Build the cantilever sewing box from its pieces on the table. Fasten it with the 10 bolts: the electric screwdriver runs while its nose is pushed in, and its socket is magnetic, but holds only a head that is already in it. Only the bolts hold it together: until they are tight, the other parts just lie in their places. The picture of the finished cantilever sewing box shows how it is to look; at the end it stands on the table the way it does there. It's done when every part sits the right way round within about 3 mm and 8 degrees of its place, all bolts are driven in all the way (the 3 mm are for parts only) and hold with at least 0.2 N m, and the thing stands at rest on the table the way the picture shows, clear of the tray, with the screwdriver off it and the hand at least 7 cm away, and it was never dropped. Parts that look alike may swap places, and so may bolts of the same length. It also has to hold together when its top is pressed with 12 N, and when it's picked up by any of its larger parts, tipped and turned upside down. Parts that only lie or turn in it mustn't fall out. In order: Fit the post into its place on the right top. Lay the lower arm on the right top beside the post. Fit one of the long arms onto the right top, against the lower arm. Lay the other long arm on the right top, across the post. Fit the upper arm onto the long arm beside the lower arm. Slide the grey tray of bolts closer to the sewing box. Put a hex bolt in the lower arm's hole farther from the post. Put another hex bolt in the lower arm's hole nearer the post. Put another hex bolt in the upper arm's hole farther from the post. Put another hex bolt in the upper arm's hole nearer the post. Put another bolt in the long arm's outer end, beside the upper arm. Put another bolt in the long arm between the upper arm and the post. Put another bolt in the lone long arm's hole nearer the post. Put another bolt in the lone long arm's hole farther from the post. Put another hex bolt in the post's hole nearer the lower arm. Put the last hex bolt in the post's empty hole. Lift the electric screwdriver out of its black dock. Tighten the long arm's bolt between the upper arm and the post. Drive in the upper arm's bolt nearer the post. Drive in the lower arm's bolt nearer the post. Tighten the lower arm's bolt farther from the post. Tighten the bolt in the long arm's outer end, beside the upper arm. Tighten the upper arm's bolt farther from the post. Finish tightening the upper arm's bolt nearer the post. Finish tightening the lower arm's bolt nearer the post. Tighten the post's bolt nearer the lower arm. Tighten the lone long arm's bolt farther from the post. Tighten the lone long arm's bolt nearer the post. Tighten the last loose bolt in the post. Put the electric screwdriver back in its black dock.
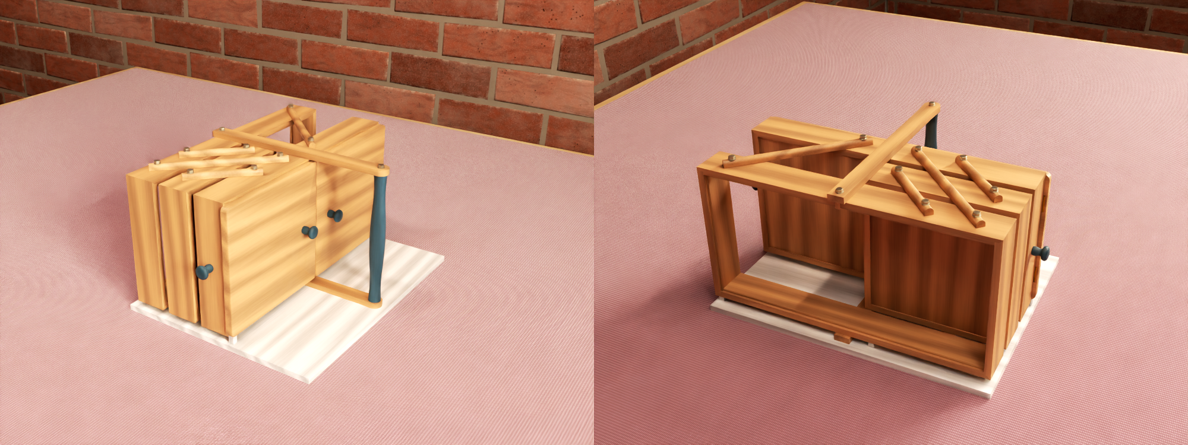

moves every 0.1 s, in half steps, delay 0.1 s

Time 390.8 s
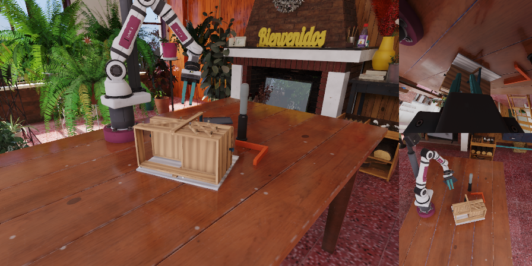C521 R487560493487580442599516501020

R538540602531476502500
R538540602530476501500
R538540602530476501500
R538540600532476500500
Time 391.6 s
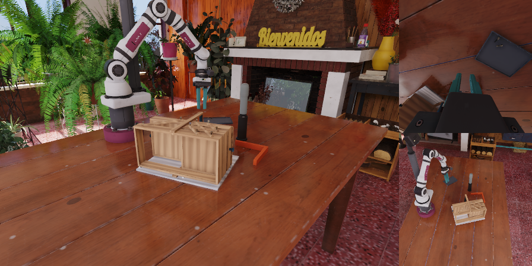C521 R503577534498597475591512539020

R538544600530476501500
R535544591528478500500
R531540580525482500500
R521530556519488499500
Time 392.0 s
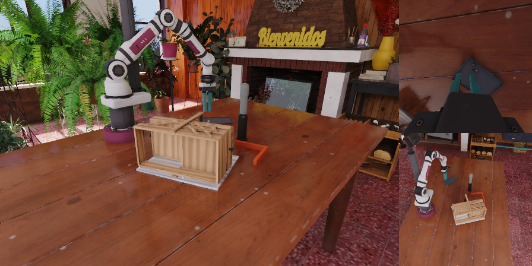C521 R511587555499600495583504556020

R510516527
hold
hold
hold
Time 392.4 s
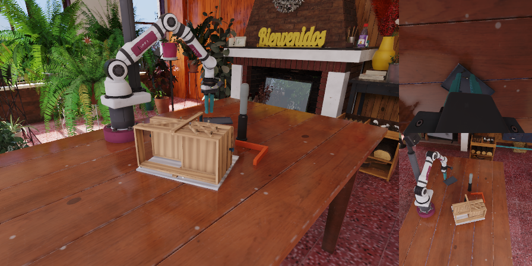C521 R512589558500600499581501558020

hold
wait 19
R504502498
R511516485
R518528476
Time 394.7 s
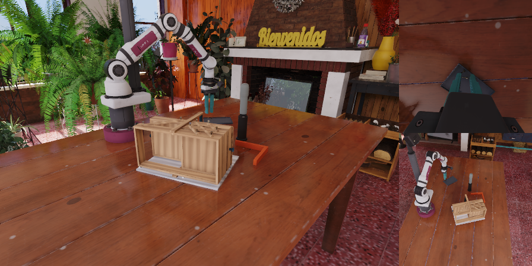C521 R512589558500600500581500558020

R515532478
R510528487
R505522496501498498500
R501514498
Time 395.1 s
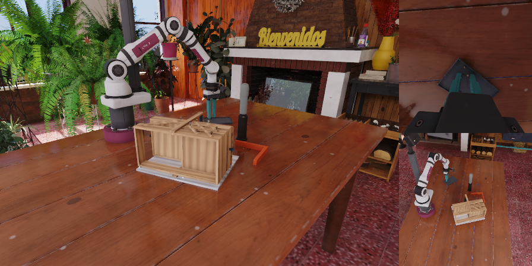C521 R515595554499600500581501558020

R500508500500500500500
hold
hold
R500502500500500500480
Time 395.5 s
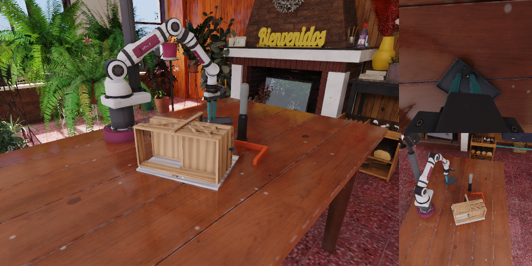C521 R515597554500600500581500559020

hold
hold
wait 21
R500500500
R500490500
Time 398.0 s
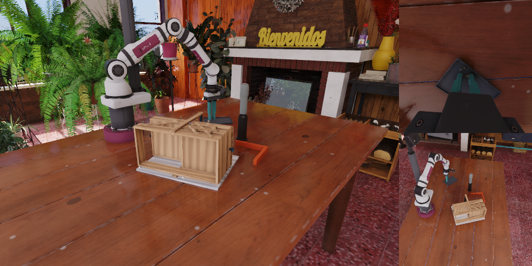C521 R515597554500600500581500559015

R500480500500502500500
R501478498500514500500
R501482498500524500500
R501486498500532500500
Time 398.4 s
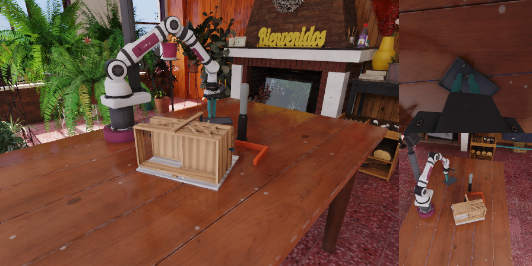C521 R516594554500600500585500553015

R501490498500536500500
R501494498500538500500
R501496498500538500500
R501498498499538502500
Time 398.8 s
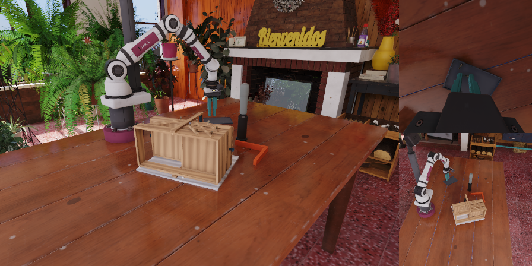C521 R516592554500600500595500530016

R501498498499538502500
R502498497500538500500
R504498498501540498500
R503500499500540500500
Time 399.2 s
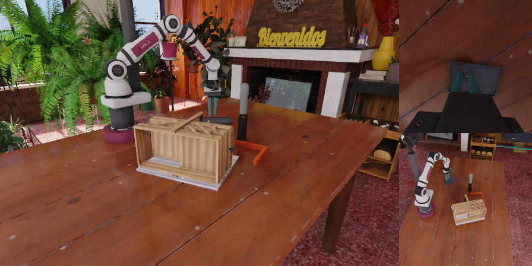C521 R516591553500600500600500502015

R500500500500538500500
R501502498500538500500
R501502498500538500500
R501502498500538500500
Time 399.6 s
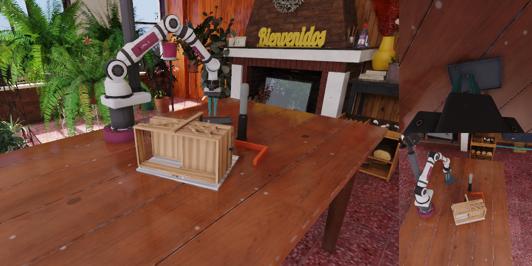C521 R516592553500600500597500474015

R501502498500538500500
R501504498500538500500
R501506498500538500500
R501510498500536500500
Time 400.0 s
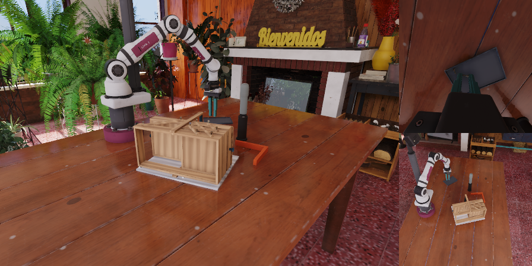C521 R517592553500600500586500448015

R501512498500532500500
R502516501500524500500
R502518501500514500500
R500516500500506500500
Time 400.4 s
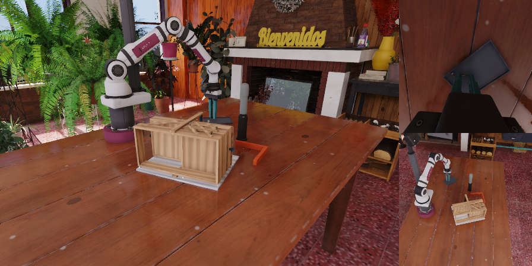C521 R517595553500600500573500432015

R498512499
R500506500
R500502500500500500514
R500500500500500500505
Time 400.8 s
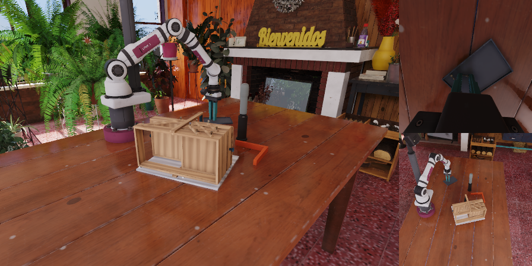C521 R517597553500600500572500431015

hold
hold
hold
hold
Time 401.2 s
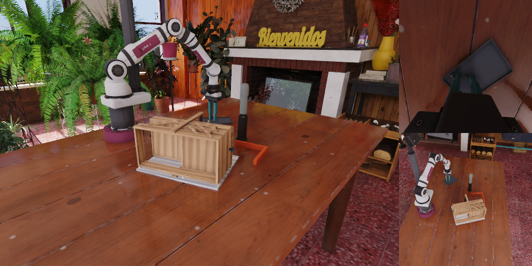C521 R517597553500600500572500431020

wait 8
R500498500
R500488500500498500500
R500476500500494500500
R499474502500484500500
R499478502500474500491
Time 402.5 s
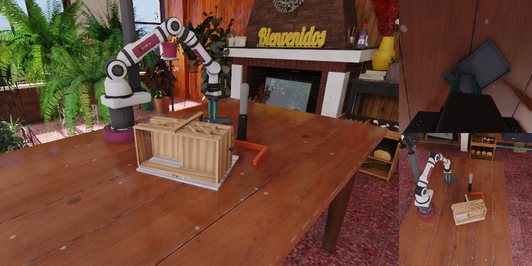C521 R517595553500600500573500432020

R498480503500460500500
R498482503500450500500
R497484505500442500500
R497484505500436500500
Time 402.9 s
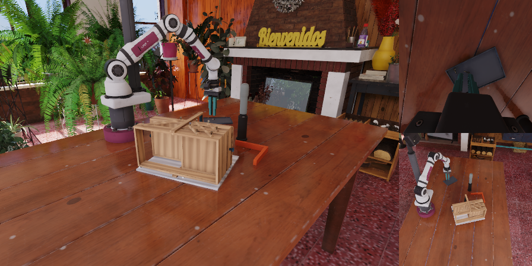C521 R516590553500600500589500454011

R497486505499432502500
R495490504499432502500
R497492505500432500500
R497494505501434498500
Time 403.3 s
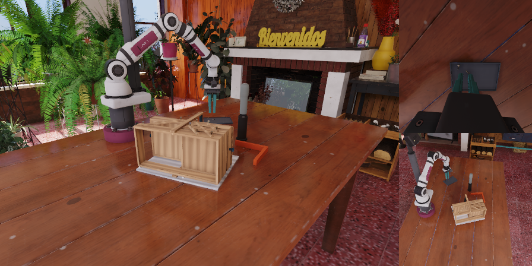C521 R515587554499600500600501506011

R497496505500434500500
R497498505500434500500
R497502505500442500500
R497506505500450500500
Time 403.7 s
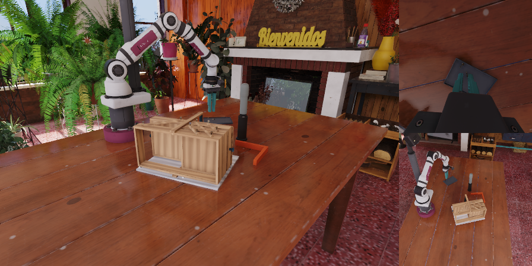C521 R515587555500600500589500546011

R498512503500462500500
R499514502500472500500
R499510502500484500500
hold
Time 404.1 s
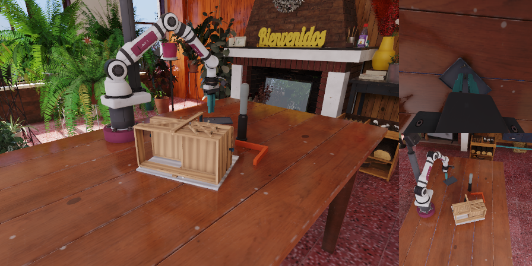C521 R515589556500600500571500570011

hold
hold
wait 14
R505504496505500503500
R514514487512502511500
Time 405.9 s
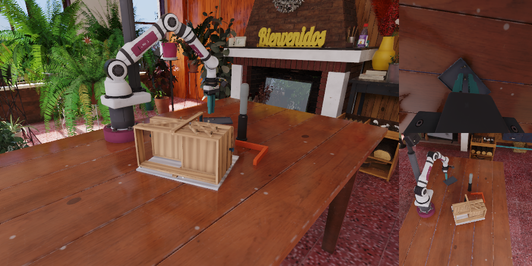C521 R515589556500600500570500572011

R520522481517504519500
R517522482520504521500
R511520488520502518500
R506518494515502513500
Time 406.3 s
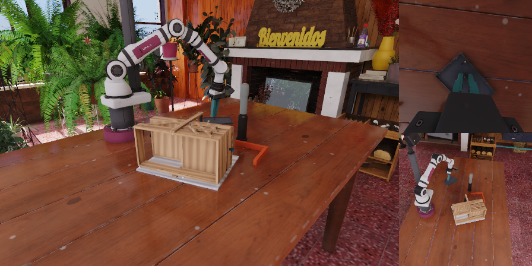C521 R518593553487598512571501570011

R504516498509502508500
R503514499
R500512500
R500506500
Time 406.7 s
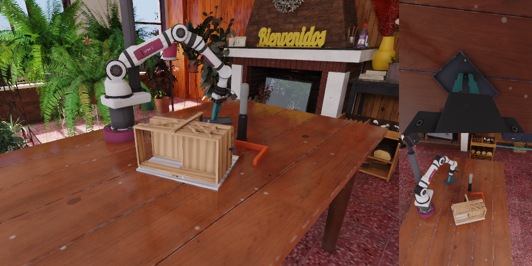C521 R519597552482597518572500570011

hold
R500504500500500500489
hold
hold
hold
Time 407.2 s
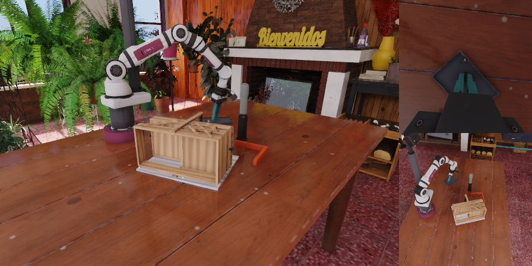C521 R519597552482597518572500570006

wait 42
R498496499
R493476496
R488450484498502499500
R479432460494504499500
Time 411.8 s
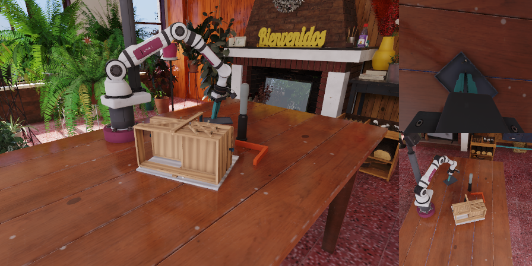C521 R518593552482597518572500570006

R473426439488506498500
R477428423481508496500
R483434412477510496500
R490440405472512496500
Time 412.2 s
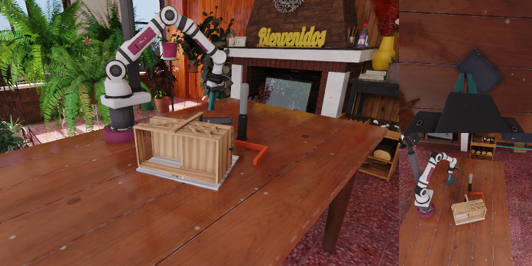C521 R514579538487599511576503565006

R493444399471514495500
R492446397469516494500
R490448396467516493500
R489450395465516492500
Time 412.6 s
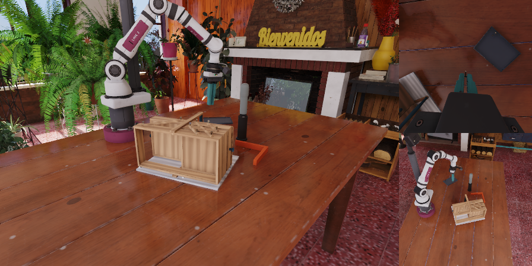C521 R512567518492599493582510556006

R488452392464518491500
R486454391464518491500
R483456392462518490500
R478458393462518490500
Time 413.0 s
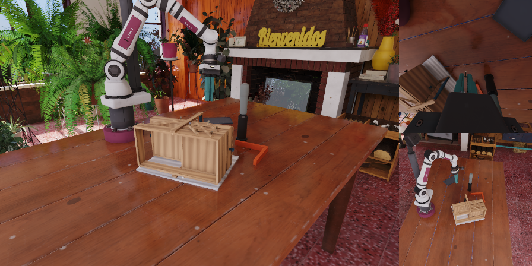C521 R509557496497596472589515542006

R476460397462520490500
R472464399465520489500
R470466400464518491500
R466468402464518491500
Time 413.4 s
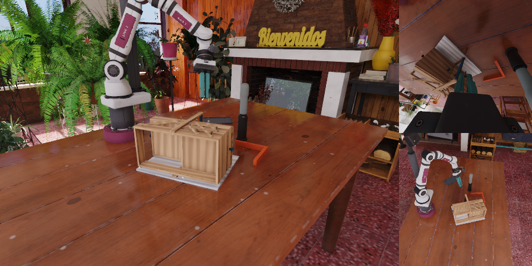C521 R504550475499587450595516526006

R464470406462520490500
R461474407462520490500
R460476408462518490500
R459480410465518489500
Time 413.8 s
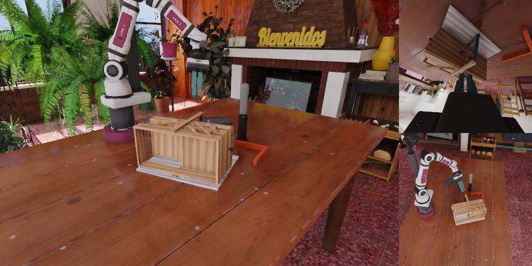C521 R496544455496572431599514509006

R458486412465518489500
R457496409465518489500
R461508407465518489500
R472526408468516491500
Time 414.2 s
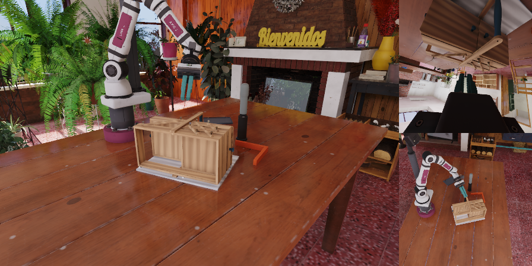C521 R487542436492554416600506494006

R485538420474514492500
R502542444484508496500
R510534466492502498500
R508520486
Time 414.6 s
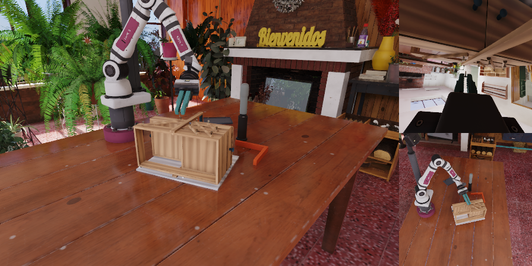C521 R485550422486542410599501484006

R503506495
hold
hold
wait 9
R498500495
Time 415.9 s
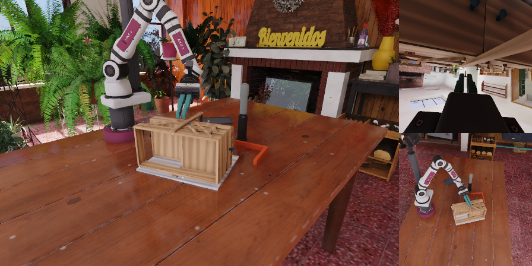C521 R486551421486541410599500485006

R490500478499500497500
R482500460
R480502454500500496500
R482504460498500495500
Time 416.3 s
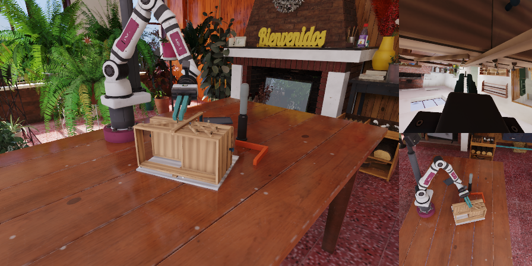C521 R483552415487541410599499485006

R488506472
R493510484499500497500
R497512494
R498510499
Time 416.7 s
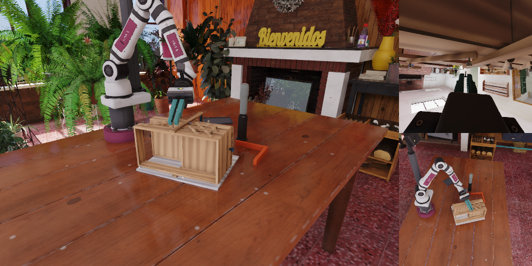C521 R481553410488541410599496485006

R500508500
R500508500
hold
hold
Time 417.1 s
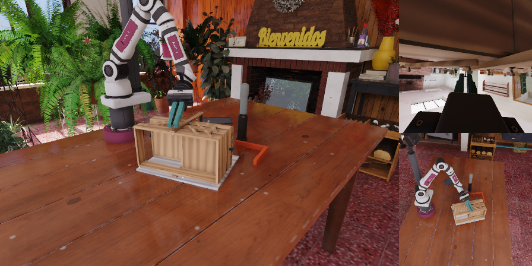C521 R481555410488541410599496485006

hold
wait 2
R500502500
R500506500
hold
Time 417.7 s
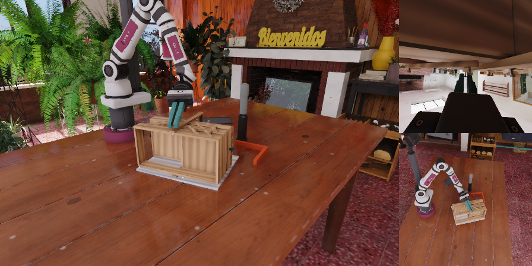C521 R481555410488541410599496485006

hold
R500500500500500500514
R500500500500500500508
hold
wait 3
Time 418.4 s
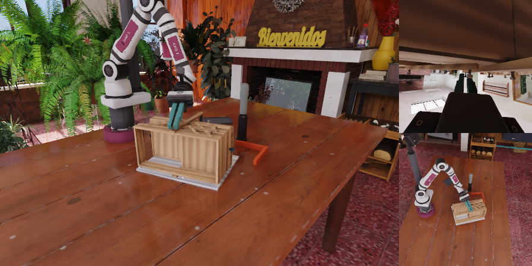C521 R481556410488541410599496485007

hold
hold
R501496503
R502488508
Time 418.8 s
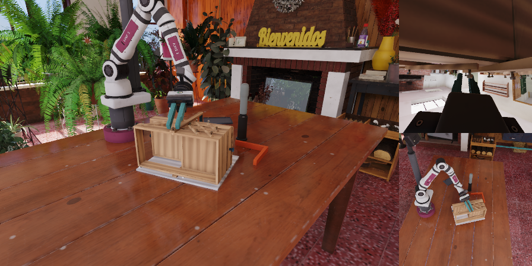C521 R481556410488541410599496485014

R503482520
R505480532
R508480543
R507484548
